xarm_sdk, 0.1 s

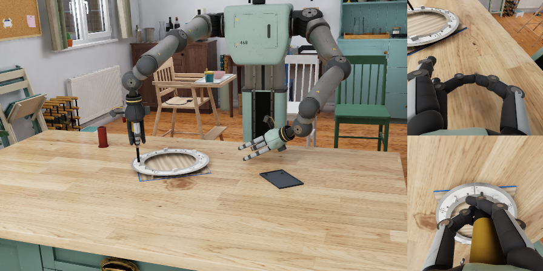R 709 -354 116, -2 0 -100, -86 -50 1, 21, tips 0 -5 144, 23 -7 141, 0 34 148, -23 -10 140. L 517 64 50, -30 -82 -49, -94 34 0, 0, tips 0 9 129, 23 -78 145, 0 -5 130, -23 -78 145. Base. Camera 2227 393 622, -91 -29 -28, -29 96 -4
right.set_servo_cartesian([708.7, -353.9, 115.8, 179.3, 0.5, -59.8])
right.set_gripper_position(142)
right.move_thumb(0.0, -5.1, 144.0)
right.move_index(23.0, -7.4, 141.2)
right.move_middle(0.0, 33.6, 147.7)
right.move_ring(-23.0, -10.1, 139.8)
left.set_servo_cartesian([516.6, 64.3, 50.5, 179.7, -60.9, -109.8])
left.set_gripper_position(0)
left.move_thumb(0.0, 8.9, 128.5)
left.move_index(23.0, -77.9, 145.0)
left.move_middle(0.0, -5.1, 130.4)
left.move_ring(-23.0, -78.3, 145.0)
base.move(0.0, 0.0, 0.0)

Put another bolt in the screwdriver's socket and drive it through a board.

right.set_servo_cartesian([704.1, -355.7, 119.4, 178.3, 0.5, -60.0])
right.set_gripper_position(41)
right.move_thumb(0.0, 19.7, 127.1)
right.move_index(23.0, -6.6, 141.6)
right.move_middle(0.0, 12.2, 142.6)
right.move_ring(-23.0, -10.5, 139.5)
left.set_servo_cartesian([517.1, 63.0, 51.3, 179.7, -60.8, -109.7])
left.move_thumb(0.0, 4.0, 124.6)
left.move_index(23.0, -77.6, 145.1)
left.move_middle(0.0, -0.1, 128.3)
left.move_ring(-23.0, -78.5, 145.0)
base.move(0.1, 0.0, 0.0)
